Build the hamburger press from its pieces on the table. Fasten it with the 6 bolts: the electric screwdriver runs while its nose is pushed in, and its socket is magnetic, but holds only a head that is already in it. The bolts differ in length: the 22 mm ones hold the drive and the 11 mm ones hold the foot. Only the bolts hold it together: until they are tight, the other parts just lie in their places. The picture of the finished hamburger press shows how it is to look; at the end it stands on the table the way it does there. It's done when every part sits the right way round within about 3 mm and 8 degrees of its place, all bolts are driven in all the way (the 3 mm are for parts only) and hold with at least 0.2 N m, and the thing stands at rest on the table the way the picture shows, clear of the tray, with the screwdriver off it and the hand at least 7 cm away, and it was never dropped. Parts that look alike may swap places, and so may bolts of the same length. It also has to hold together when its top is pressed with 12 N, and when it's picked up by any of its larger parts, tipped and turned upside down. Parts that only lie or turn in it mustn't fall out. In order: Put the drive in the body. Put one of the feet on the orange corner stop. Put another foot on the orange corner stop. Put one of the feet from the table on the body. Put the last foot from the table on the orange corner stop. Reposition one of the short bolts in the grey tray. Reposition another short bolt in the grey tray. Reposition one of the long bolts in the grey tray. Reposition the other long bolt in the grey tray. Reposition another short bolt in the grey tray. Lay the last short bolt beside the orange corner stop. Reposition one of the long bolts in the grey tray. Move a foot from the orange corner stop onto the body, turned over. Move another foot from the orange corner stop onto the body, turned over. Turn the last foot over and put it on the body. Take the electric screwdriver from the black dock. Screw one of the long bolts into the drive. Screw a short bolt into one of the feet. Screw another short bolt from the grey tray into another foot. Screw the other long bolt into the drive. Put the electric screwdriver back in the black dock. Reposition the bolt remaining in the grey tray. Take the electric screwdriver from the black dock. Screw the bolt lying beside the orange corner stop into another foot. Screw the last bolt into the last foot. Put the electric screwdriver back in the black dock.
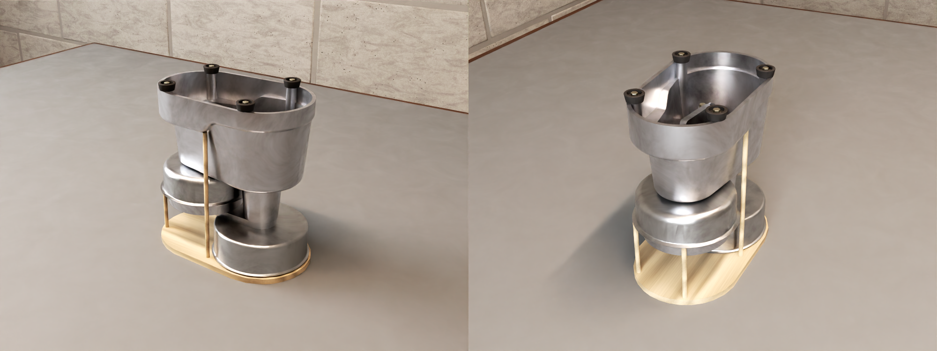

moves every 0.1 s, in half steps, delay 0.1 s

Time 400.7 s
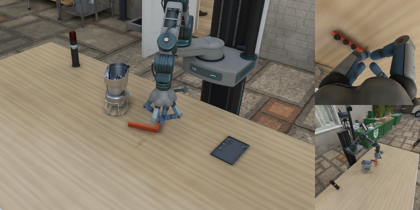C533 R509711544500600500456500410002t500500658i521500625m500521624r479500625e521602599

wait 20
R500498500
R504486499
R511472495
R535464492500498500500
R560462486500494500500
R586468480500492500500
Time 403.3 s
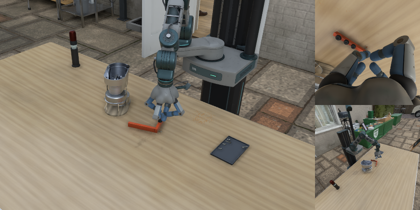C533 R513706543500600500456500410002t500500658i521500625m500521624r479500625e523600601

R599478473502490500500
R602488471502488500500
R602494471500486500500e546508477
R602498473500486500500
R602500473500486500500
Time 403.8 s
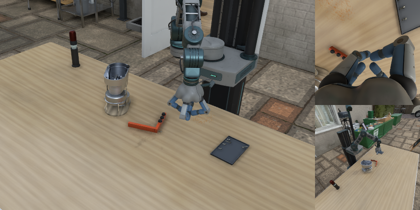C533 R537701536500600501465500406002t500500658i521500625m500521624r479500625e535598597

R604504472500484500500
R604506472500484498500
R602508473500486498500
R601512473500486500500
R603516474500486500500
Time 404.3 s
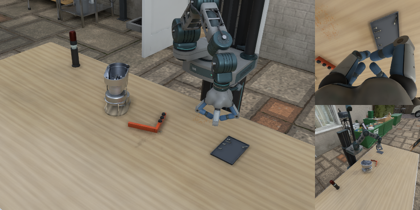C533 R565702529500600501478501403002t500500658i521500625m500521624r479500625e548601588

R601520475498488500500
R593530475498492498500
R581538475500494498500e550540466
R553542482
R526542490
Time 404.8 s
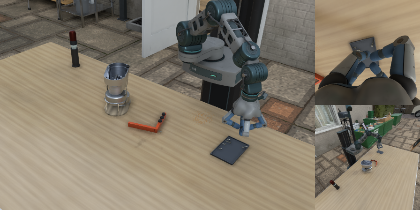C533 R590709522500600501487501401002t500500658i521500625m500521624r479500625e564609578

R509536496
R502530500
R500524500
R498520500
R498514498
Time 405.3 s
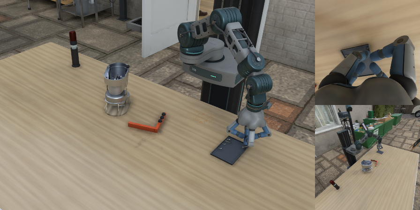C533 R593718520500600501488501401002t500500658i521500625m500521624r479500625e567614575

hold
hold
hold
hold
hold
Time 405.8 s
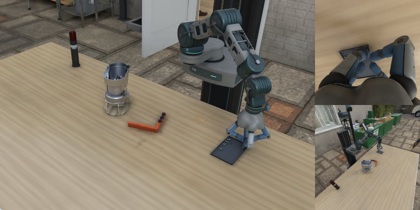C533 R593720520500600501488501401002t500500658i521500625m500521624r479500625e567615574

hold
hold
hold
hold
R496502499
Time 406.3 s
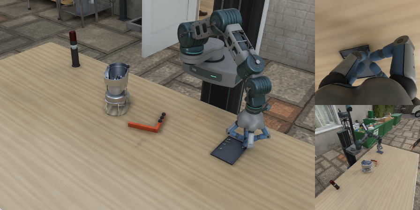C533 R593720520500600501488501401002t500500658i521500625m500521624r479500625e567615574

R491502498
R489502496
R491502496t500499500
R491504496
R488504494
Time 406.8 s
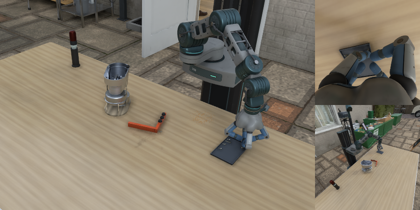C533 R591720519500600501488501401001t500501657i521500625m500521624r479500625e566615574

R488502494
R489502496
R489502496t500498501
R488502494
R488500494t500498502
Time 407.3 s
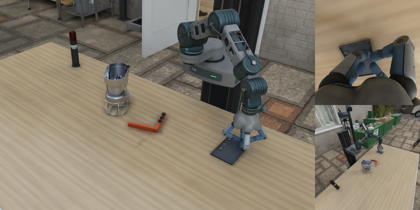C533 R589720518500600501488501401001t500501657i521500625m500521624r479500625e565616573

R491492496
R493478497
R488470494
R478468485t500501499
R470474478
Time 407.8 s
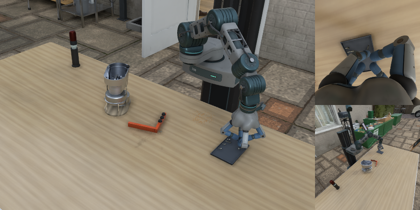C533 R586716517500600501488501401003t500499659i521500625m500521624r479500625e563614574

R472480478
R480486486
hold
R500498498
hold
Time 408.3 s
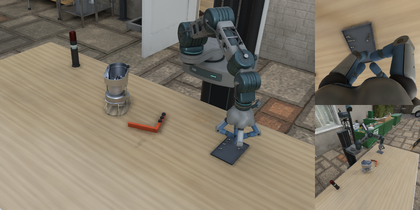C533 R580711513501600501488501401002t500500658i521500625m500521624r479500625e560613573

R500500500
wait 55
Rt500494502i504500506m500503505r496500506
Rt500477508i528500525m500518523r472500525
Rt500437508i568500530m500545534r432500530
Rt500420499i586500514m500563527r414500514
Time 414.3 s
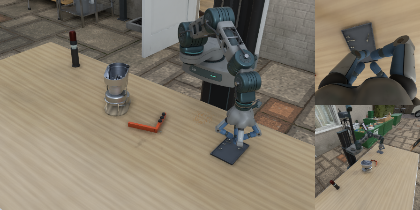C533 R581711513500600501488501401014t500492661i526500633m500525632r474500633e560613573

Ri577500491m500555512r423500491
Rr454500482
Rt500486495i520500486m500515498
Ri508500493r492500493
Rt500495498m500503499
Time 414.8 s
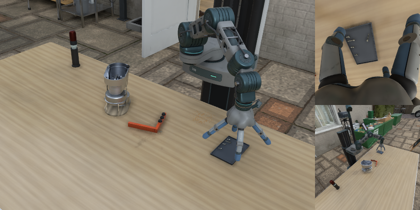C533 R581711513500600501488501401160t500411660i620500641m500591658r379500641e560613573

hold
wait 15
Rt500507500m500492500
Rt500512500m500488500
Rt500511500m500488500
Rt500510500m500489500
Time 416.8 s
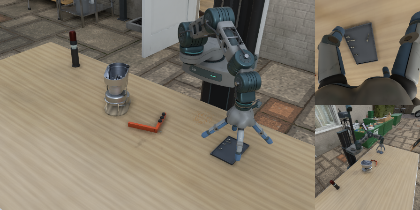C533 R581711513500600501488501401155t500414658i624500638m500587658r376500638e560613573

Rt500511500m500489500
Rt500510500m500489500
Rt500510500m500489500
Rt500510500m500489500
Rt500510500m500489500
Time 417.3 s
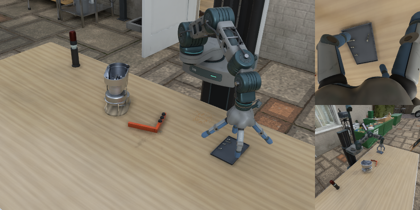C533 R581711513500600501488501401122t500430658i624500638m500570658r376500638e560613573

Rt500510500m500489500
Rt500511500m500489500
Rt500511500m500488500
Rt500512499m500488500
Rt500513488m500488492
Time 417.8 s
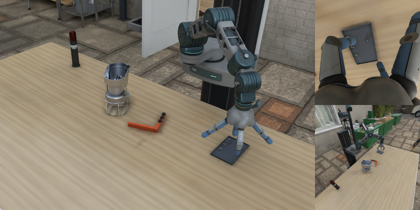C533 R581711513500600501488501401089t500447658i624500638m500554658r376500638e560613573

Rt500513479m500487481
Rt500513473m500487472
Rt500511481m500489477
Rt500510490m500490486
Rt500509497m500490494
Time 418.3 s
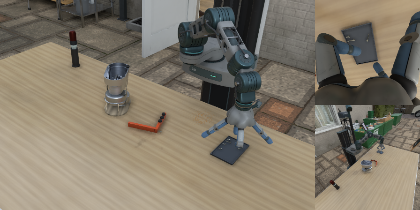C533 R581711513500600501488501401047t500468631i624500638m500534633r376500638e560613573

Rt500513499m500491498
Rt500512499m500487499
Rt500508500m500488500
Rt500505500m500492500
Rt500503500m500495500
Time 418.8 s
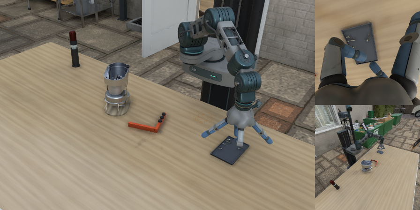C533 R581711513500600501488501401015t500485627i624500638m500518628r376500638e560613573

Rt500502499m500498499
Rt500503497i498500502m500496496r503500502
R500498500500498500500t500505496i494500506m500494494r507500506
R505496503500490500500t500500501i500500499m500499501r499500499
R510498506500476500500
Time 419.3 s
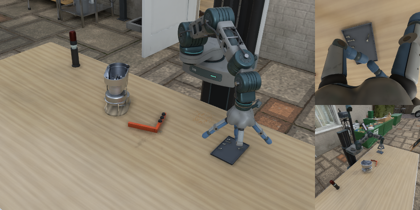C533 R581711513500600501489501401001t500490624i621500641m500510624r380500641e560613573

R512508509500458500500
R515522511500444500500
R515532511500438500500e506518501
R514534507498444500500
R507532505498464500500
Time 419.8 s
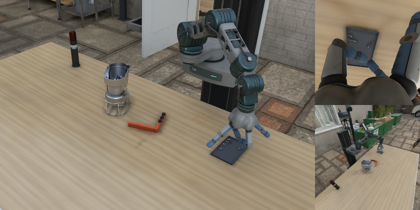C533 R584716515500600501533501405005t500488627i624500638m500512627r376500638e562615573

R503528503500486500500
R500516502
R500504500500500500500
hold
R500500500
hold
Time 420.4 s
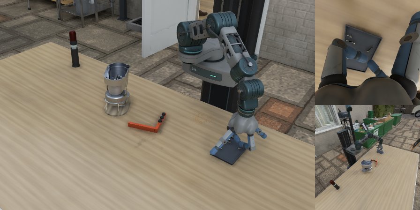C533 R585720515500600500543500410005t500488627i624500638m500512627r376500638e563618572

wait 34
R501506504
R504518507
R504524509
R503524505
R503522503
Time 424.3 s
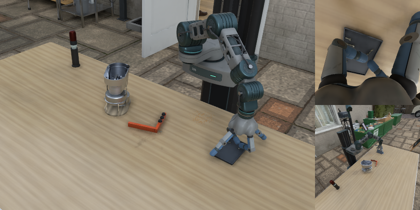C533 R585724517500600500543501410005t500488627i624500638m500512627r376500638e564619572

R502520502
R500518502
R500516500
R500516500r501500501
Rr502500502
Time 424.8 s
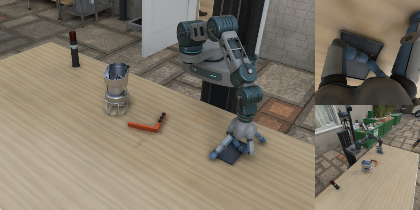C533 R586728517500600500543500410005t500488627i625500637m500512627r374500636e564621571

R500514502r503500503
Rr504500504
Ri497500503r504500504
Rr505500505
Ri496500503
Rr506500505
hold
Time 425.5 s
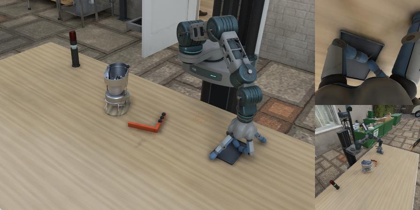C533 R586728517500600500543500410005t500488627i627500635m500512627r373500636e564621571

Ri496500503
Ri498500502
Rt500501500i495500505m500499500r507500507
Rt500505500i497500503m500495500r504500504
Ri497500503r503500503
Rt500505500m500495500
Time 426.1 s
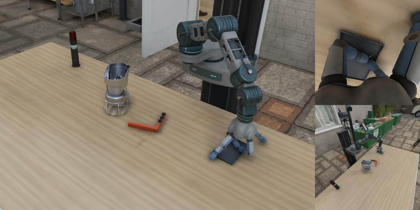C533 R586728517500600500543500410000t500491627i627500635m500510628r373500635e564621571

Rt500500499m500499499r504500504
Ri496500504m500499498r505500505
Ri495500505r506500506
hold
Ri494500506r507500507
R500508502r507500507
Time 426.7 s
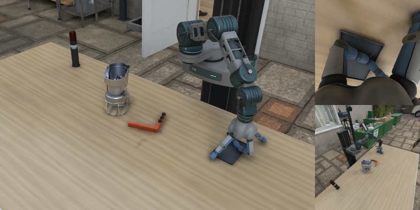C533 R586728517500600500543500410000t500491627i627500635m500509627r373500635e564621571

R500504502
R498496502i493500507
R498488502
R500482502
R500480500
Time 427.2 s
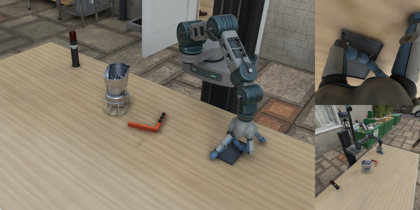C533 R586726517500600500543500410000t500491627i622500640m500509627r378500640e564620572

R500484500
R500492500m500499500
hold
hold
Rm500499499
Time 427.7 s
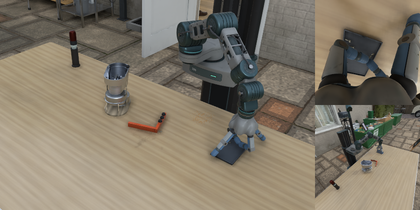C533 R586723517500600500543500410000t500491627i619500642m500509627r380500642e564618572

Rt500501500
hold
hold
hold
hold
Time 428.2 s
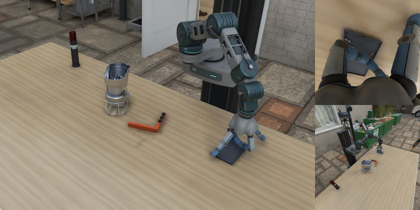C533 R586723517500600500543500410000t500491628i619500642m500509627r380500642e564618572

hold
hold
Rt500501499
hold
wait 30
R500496502500504500500
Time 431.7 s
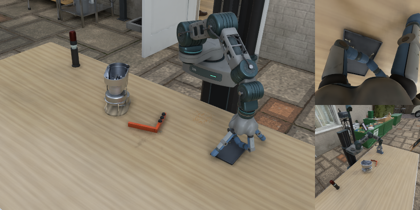C533 R586723517500600500543500410000t500491627i619500642m500509627r380500642e564618572

R501488504500510500500
R507486511500522500500i501500499
R514490517500538500500
R521500520500544500500r499500499
R519510518500542500500e508504506
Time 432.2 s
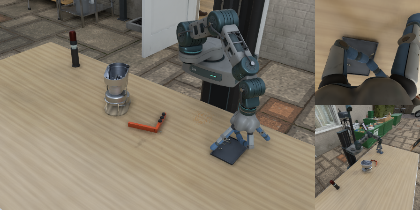C533 R588721520500600500523500403000t500491627i620500642m500509627r380500642e564616574

R513518513500530500500
R505518505i501500499
R502516502
hold
hold
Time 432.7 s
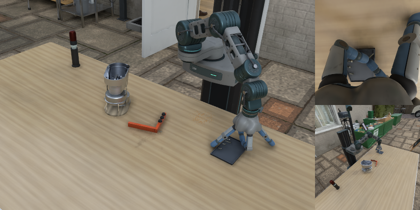C533 R591725522500600500506500400000t500491627i621500641m500509627r379500641e566617574

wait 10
Rr499500499
hold
hold
hold
hold
hold
R500504500500502500500
R500510502
R500514502
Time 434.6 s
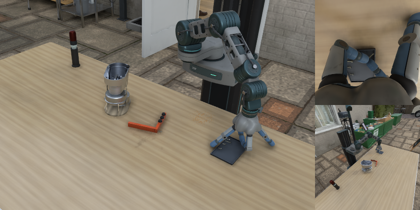C533 R591726522500600500506500400000t500491627i621500641m500509627r379500641e566618574

R501516504
R500514502
hold
hold
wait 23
Ri499500500m500499500r501500500
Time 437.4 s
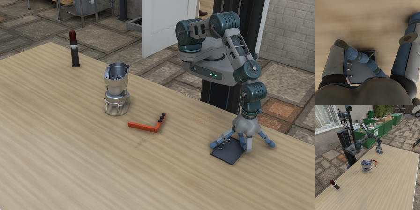C533 R591727522500600500506500400000t500491627i623500639m500509627r377500639e566618574

hold
Rt500499500m500501500
Rt500497500m500503500
Ri499500501
Rm500502500r501500501
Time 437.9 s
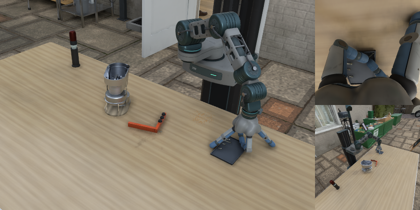C533 R591727522500600500506500400002t500489627i624500639m500511628r376500638e567619574

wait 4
Ri498500502
hold
Rr502500502
hold
hold
Ri497500503
hold
hold
Rr503500503
hold
hold
Ri496500503
hold
hold
Ri495500504
Ri494500506
Rr504500503
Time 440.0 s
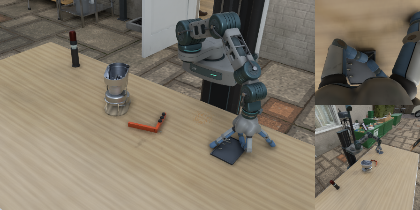C533 R591727522500600500506500400005t500488627i624500638m500512628r376500638e567619574

Ri493500506
Ri495500504r504500504
hold
Ri494500505r507500507
R498508502i497500503r505500504
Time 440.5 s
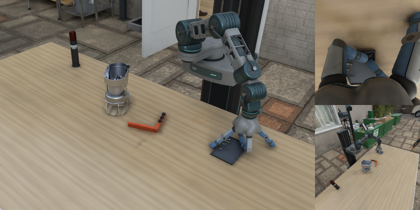C533 R591727522500600500506500400005t500488627i623500639m500512628r376500638e566619574

R498500502i497500502
R498490502i496500503r504500504
R498474502i494500505
R500460502i498500502r501500501
R500450502i503500498r497500498
R500450500r496500497
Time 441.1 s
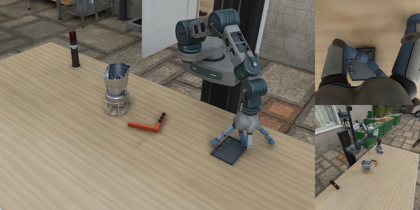C533 R591722523500600500506500400005t500488627i619500642m500512628r380500642e566615576

R500458500i504500497
R500472500r498500498
R500486500
Rr499500499
hold
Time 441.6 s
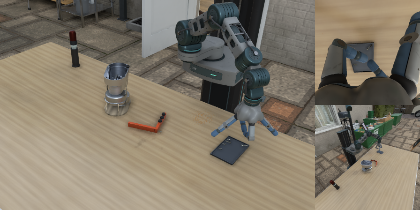C533 R591713523500600500506500400005t500488627i623500639m500512628r377500639e565610578

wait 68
Rt500498502m500501502
Rt500487517m500513517
Rt500461531m500542531
Rt500433528m500562529
Rt500437513m500567514
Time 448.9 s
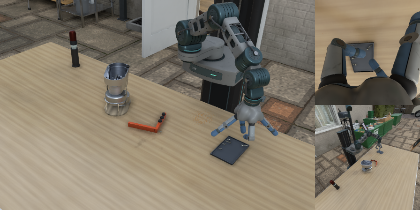C533 R591713523500600500506500400032t500473646i624500639m500525644r376500638e565611578

Rm500544502
Rt500482496m500526496
hold
hold
Rm500502499
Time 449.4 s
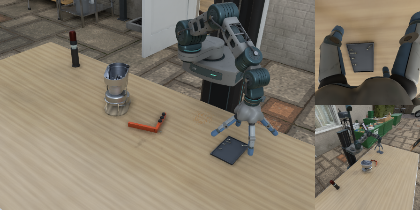C533 R591713523500600500506500400161t500408658i624500639m500592658r376500638e565611578

Rt500499500
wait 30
R500496500t500511500m500489500
R496488501t500512500m500488500
R491480504t500510499m500489500
R479476509500496500500t500510499m500489499
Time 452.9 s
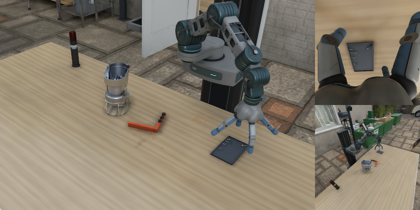C533 R590711523500600500506500400148t500417658i624500639m500584658r376500638e564610578

R473472514500492500500t500511500m500489500
R464472521500490500500t500512500m500489500
R455474527500486500500t500512500m500488500
R446478531500480500500t500511500m500488500
R438484535500476500500t500512500m500488500
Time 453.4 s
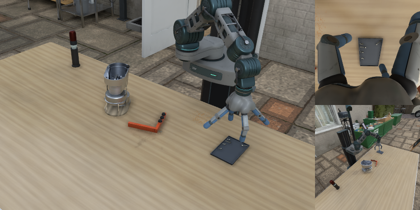C533 R581705528500600499515499401114t500434658i624500639m500568658r376500638e558604585

R435488537500474500500t500512500m500488500e456482543
R435492537500472500500t500512500m500488500
R437494537500470500500t500512500m500488500
R439494537498468500500t500512500m500488500
R436496535498466500500t500512500m500488500
